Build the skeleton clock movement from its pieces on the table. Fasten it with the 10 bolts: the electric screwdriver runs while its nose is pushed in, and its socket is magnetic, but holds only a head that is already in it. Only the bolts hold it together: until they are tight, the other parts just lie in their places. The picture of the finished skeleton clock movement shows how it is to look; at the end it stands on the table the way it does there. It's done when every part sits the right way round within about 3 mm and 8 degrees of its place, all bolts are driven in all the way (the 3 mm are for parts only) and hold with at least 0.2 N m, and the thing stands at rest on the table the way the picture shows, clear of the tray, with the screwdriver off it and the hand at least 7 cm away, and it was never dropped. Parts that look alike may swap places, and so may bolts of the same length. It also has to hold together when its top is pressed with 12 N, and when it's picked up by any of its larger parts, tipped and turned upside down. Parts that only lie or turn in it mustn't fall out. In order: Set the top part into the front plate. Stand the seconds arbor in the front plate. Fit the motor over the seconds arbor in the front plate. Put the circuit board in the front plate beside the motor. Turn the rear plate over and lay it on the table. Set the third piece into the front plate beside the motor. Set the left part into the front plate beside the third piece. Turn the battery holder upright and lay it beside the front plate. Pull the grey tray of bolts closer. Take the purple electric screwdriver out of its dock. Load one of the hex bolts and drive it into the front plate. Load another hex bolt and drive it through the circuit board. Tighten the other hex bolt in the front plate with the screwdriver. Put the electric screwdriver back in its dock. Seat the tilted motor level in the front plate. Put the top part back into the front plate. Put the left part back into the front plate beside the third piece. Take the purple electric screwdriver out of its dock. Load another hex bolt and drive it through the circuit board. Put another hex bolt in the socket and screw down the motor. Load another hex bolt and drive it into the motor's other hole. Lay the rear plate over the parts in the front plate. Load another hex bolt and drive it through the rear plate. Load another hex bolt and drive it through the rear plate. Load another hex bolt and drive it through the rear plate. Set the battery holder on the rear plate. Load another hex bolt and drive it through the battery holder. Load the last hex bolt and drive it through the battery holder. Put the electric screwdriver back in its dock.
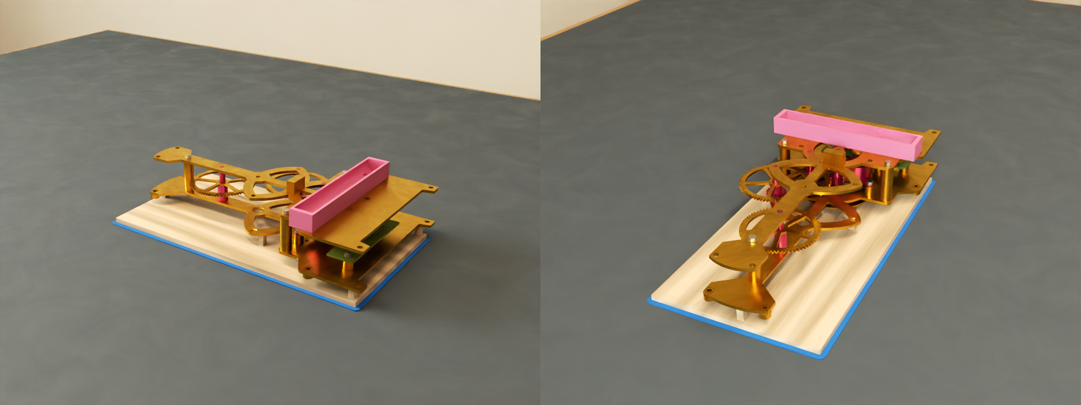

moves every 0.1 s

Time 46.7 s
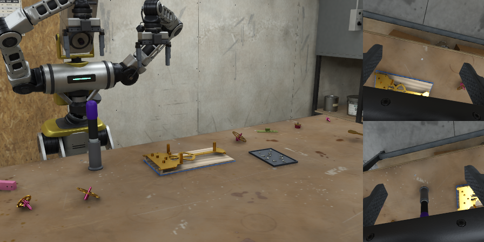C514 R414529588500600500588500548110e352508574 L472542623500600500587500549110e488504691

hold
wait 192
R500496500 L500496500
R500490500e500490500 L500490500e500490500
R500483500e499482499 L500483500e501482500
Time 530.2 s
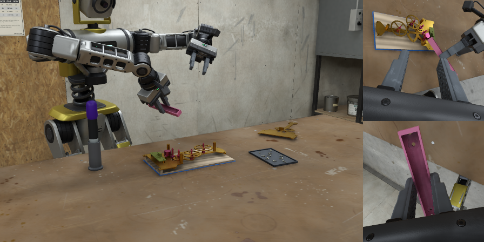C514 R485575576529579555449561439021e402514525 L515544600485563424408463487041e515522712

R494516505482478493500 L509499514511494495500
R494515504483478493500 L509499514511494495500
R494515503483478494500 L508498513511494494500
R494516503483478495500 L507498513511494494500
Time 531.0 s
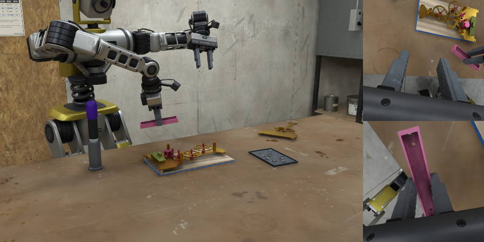C514 R480589579514595528510527404021e414510532 L522542610507583444409483463041e517520709

R493515505487474501500 L506499510508495497500
R493515505487475501500 L505498510507496497500
R494516504487475501500 L504498508506497497500
R495520503489478501500 L504499507505497497500
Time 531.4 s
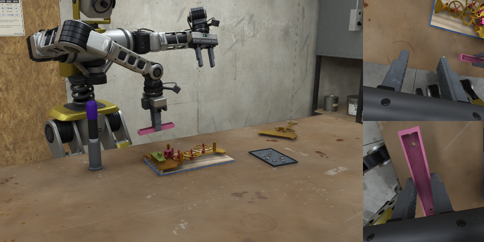C514 R476596582504599509550506414021e422510538 L524542615516588455411493455041e518519707

R497526502492485501500 L504499505504497498500
R498529501495491500500 L503499505504498498500
R499525500498496500500 L503499505504498498500
R500516500 L503499504503498499500
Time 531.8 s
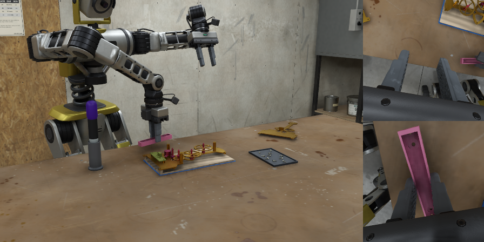C514 R476607582502600501564500423021e427515541 L526541618520590462412499452041e519519706

R500508500
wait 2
L500500500
hold
R500500500
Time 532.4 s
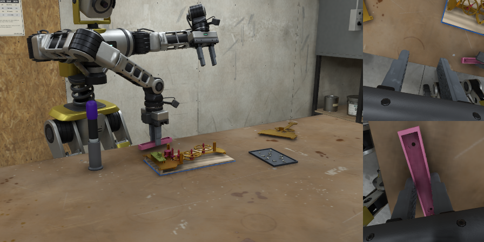C514 R476610582502600502563500423021e427517542 L526541618520590463413499451041e519519705

R500502500
R500504500
R500504500
R500503500
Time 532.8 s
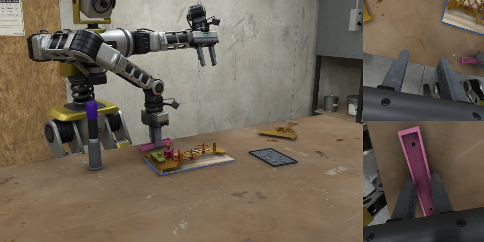C514 R476611582502600502563500423021e427518542 L526541618520590463413499451041e519519705

R500503500
R500503500
hold
hold
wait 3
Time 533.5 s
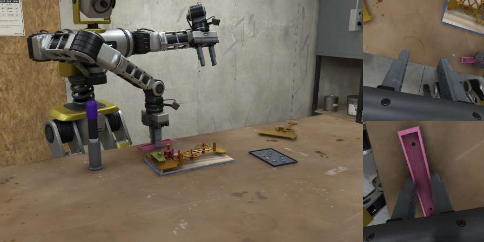C514 R476611582501600501563500423021e428518542 L526541618520590463413499451041e519519705

R500501500501500499515
R500501500501500499513
R500496499
R500482500
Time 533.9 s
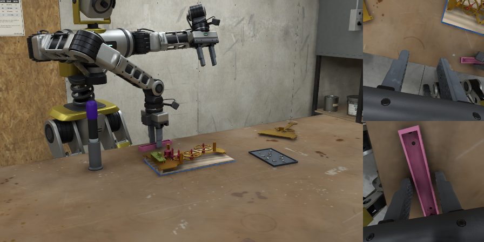C514 R476610582502600502563500423034e427518542 L526541618520591463413499451041e519519705

R500471501
R500468501
R500471500e495480500
R500477499 Le500498500
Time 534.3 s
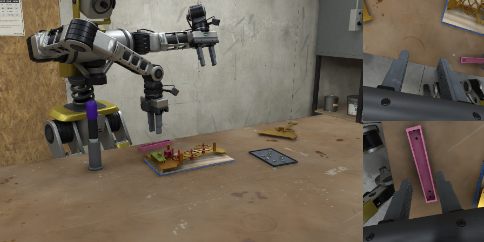C514 R476597582502600502563500423034e425510540 L526541618520591463413499451041e519519705

R500484500
L500500500500500499500
R500500500
hold
hold
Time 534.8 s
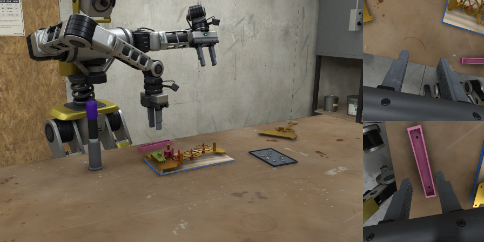C514 R476594582502600502563500423034e424506540 L526541618521590463413500451041e519518706

hold
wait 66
R500498500
R500487500
R500474501
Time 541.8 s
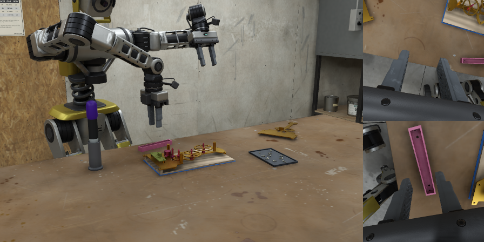C514 R476590582502600502563500423034e424505540 L526541618521590463413500451041e519518706

R499467501
R500468501
R501474500
R500482500
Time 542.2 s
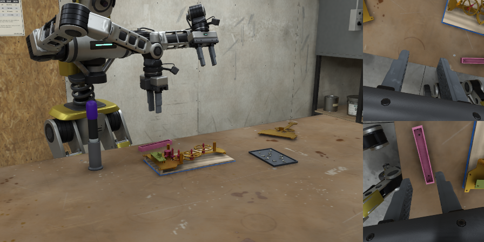C514 R476578583502600502563500423034e421498540 L526541618521590463413500451041e519518706

R500490500
hold
hold
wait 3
B500500499
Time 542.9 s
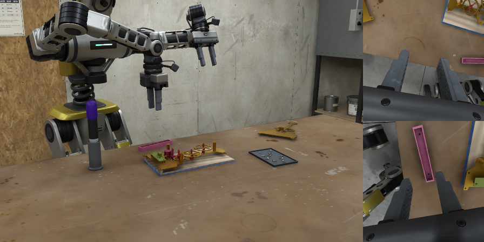C514 R476576582502600502563500423034e420497540 L526541618521590463413500451041e519518706

R499500499 L500500499 B500500495
R498500497 L499500496500501500500 B500500490
R496500495500502500500 L498500492500502500500 B500500483
R495500494500503500500 L498500489500503500500 B500500477
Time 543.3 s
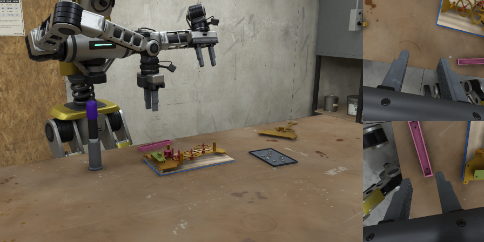C514 R472576578502600502559500419034e416497539 L525541611519590462410500456041e522518701

R494500493500503500500 L497500488500503500500 B500500471
R494500493500503500500 L497500488500502500500 B500500465
R493500494 L496500489500502500500 B500500459
R493500495500502500500 L496500490500503500500 B500500454
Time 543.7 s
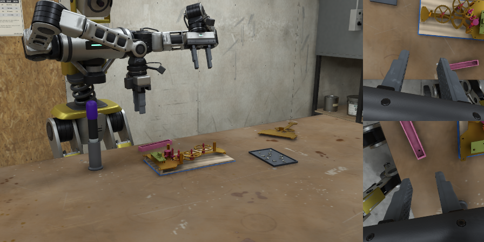C514 R462576569503600501547500412034e403497536 L519541593513590459405500470041e529518683

R494500495500503500500 L496500490500503500500 B500500449
R494500495500503500500 L496500490500502500500 B500500444
R493500496500502501500 L495500491500502500500 B500500440
R493500496500502501500 L495500492500502500500 B500500435
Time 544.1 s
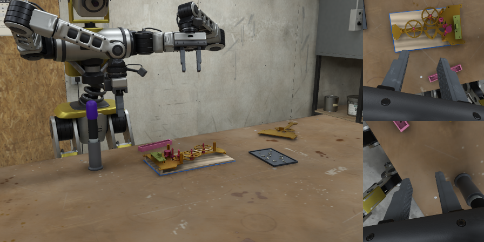C514 R445576558502600501527500404034e382496537 L506541570504591458400500491041e534518657

R494500497500502500500 L495500493500502500500 B500500431
R495500498500502500500 L495500493500502500500 B500500428
R495500498500502500500 L495499494500502500500 B500500425
R495500499 L495499496500502500500 B500500422
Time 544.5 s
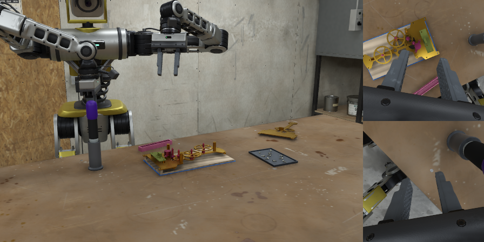C514 R424576551503600500502500400034e358496544 L486541547493591458401500516041e534518625

R495500499500501500500 L495500496 B500500419
R496500499500502500500 L495500497499501500500 B500500418
R497500499 L496500497 B500500416
R498500500 L498500498500501500500 B500500415
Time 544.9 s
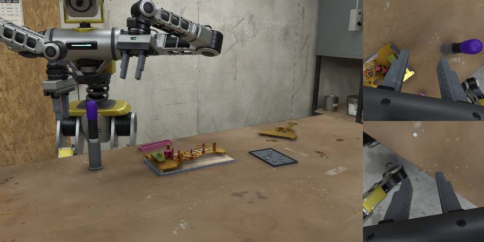C514 R399576549503600500475500403034e334496559 L458541529482590461409500542041e525518591

R498500501 L498500499 B500500415
B500500415
B500500415
R500500500 B500500416
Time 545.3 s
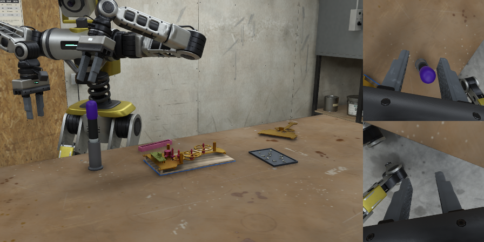C514 R376576554503600499451500413034e315496581 L427541519473591468423500564041e508518562

L501500500 B500500418
R501500499 L502500500 B500500420
R502500499 L503500501 B500500422
R503500499500499501500e505496498 L504500501500499500500 B500500424
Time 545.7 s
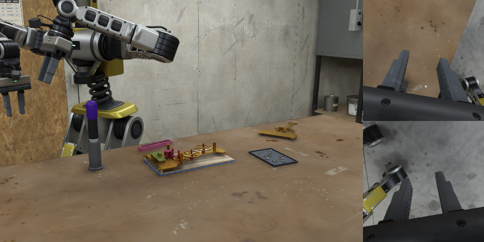C514 R356576563502600498431500427034e303496604 L398541517466591475441500581041e486518539

R503500499 L505500500 B500500427
R504500498500499500500 L506499499500498500500 B500500431
R504500497500498500500 L506499499 B500500435
R504500496500498500500 L507500499499498500500 B500500439
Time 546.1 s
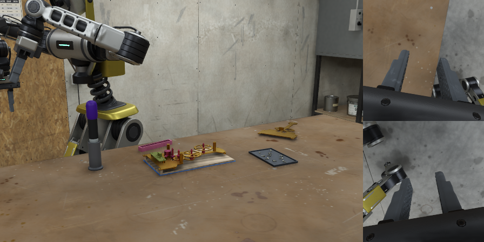C514 R344576572501600498421500439034e300495625 L377541520462591481454500589041e465518525

R504499496500498500500 L508500498 B500500443
R505500496 L508500498500498500500 B500500448
R505500495500498500500 L508500498501498500500 B500500454
R505500494500498500500 L510500497500498500500 B500500459
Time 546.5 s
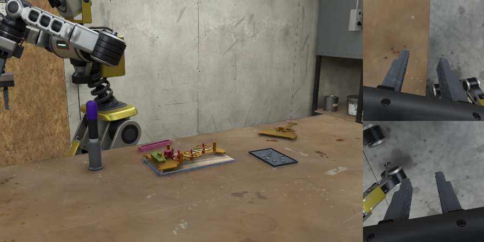C514 R335576581501600498413500451034e299495639 L361541525460591486468500595041e449518518

R505500494500498500500 L510500496500497500500 B500500464
R505500494500497500500 L510500496500497500500 B500500470
R505500494500497500500 L510500496500498500500 B500500477
R506500493500497500500 L511500496500498500500 B500500483
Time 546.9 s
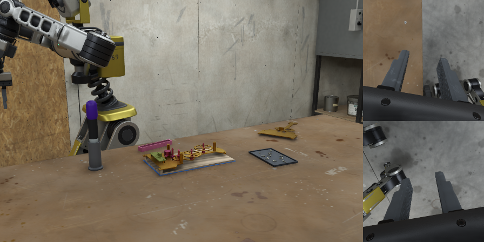C514 R332576585501600498410500455034e301496646 L355541527459591488472500596041e442518515

R506500493500497500500 L512500495500497500500 B500500489
R506500493500497500500 L511501495500497500500 B500500495
R505500493500498500500 L510500495500497500500
R504500494500498500500 L509500496
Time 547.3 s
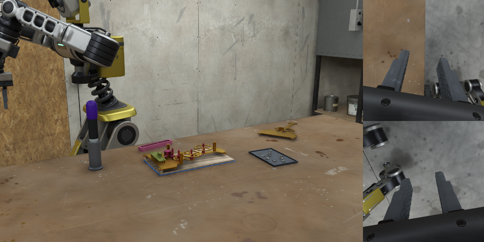C514 R334576583501600498412500453034e303497645 L358541526460591487469500595041e445519515

R503500497 L506500498500499500500
hold
hold
R500500499 L500500500
hold
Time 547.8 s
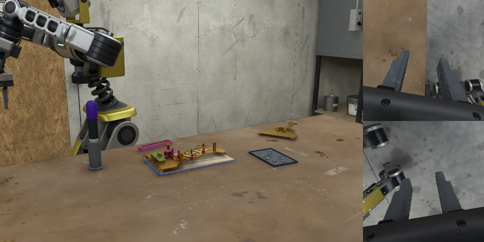C514 R334576582501600498412500452034e303497644 L360541526460591487469500595041e446519516

L501500499
hold
L500500500
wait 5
B499500500
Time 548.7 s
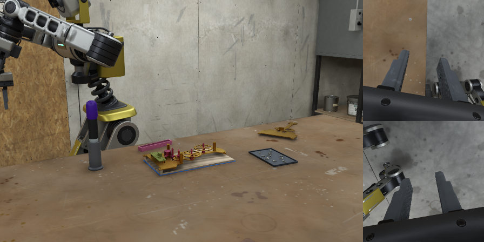C514 R334576582501600498412500452034e303497644 L360541525460591487469500595041e446519516

B493500499
R499500501 L499500501 B482500497
R500499503500501500500 L498499502500501500500 B470500494
R500499504 L498499503 B459500492
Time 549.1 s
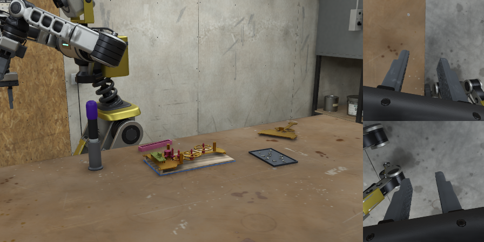C514 R337577585501600498412500453034e309497649 L362541528460591487470500595041e450519519

R498499503 L497499502 B449501490
R498500502500501500500 L497500502500501500500 B442501489
R500500502 B438501488
R500500502 L499500501 B435500488
